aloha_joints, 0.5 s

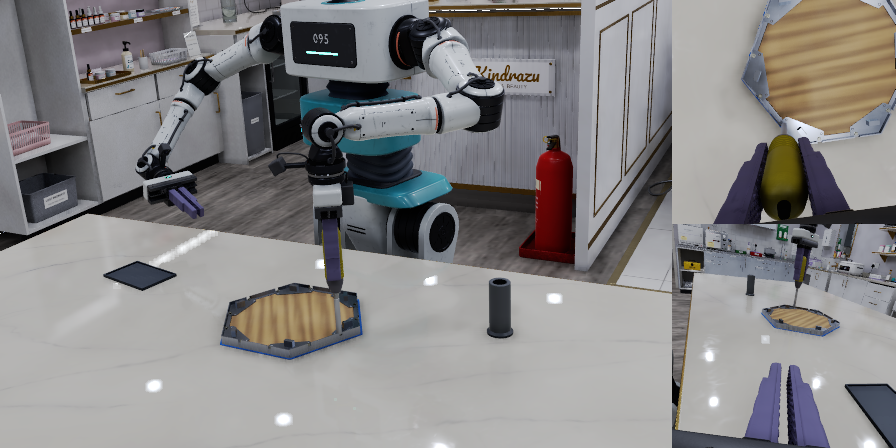R joints 18 70 -61 80 -13 66 -131, 361 -260 93, 17 96 -23, 98 -17 0, 8. L joints 66 54 -67 85 76 -91 163, 507 358 143, 0 0 -100, -70 -71 0, 34. Torso joints 407. Base. Camera 1464 1359 721, -66 -68 -34, -70 71 -7
[1.153, 0.945, -1.175, 1.486, 1.327, -1.597, 2.852, 0.26, 0.322, 1.221, -1.060, 1.394, -0.230, 1.156, -2.278, 0.06, 0.407, 0.000, 0.000, 0.000]

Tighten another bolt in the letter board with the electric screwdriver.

[1.167, 0.948, -1.168, 1.493, 1.332, -1.616, 2.855, 0.18, 0.322, 1.221, -1.060, 1.393, -0.229, 1.157, -2.279, 0.07, 0.407, 0.000, 0.000, 0.000]
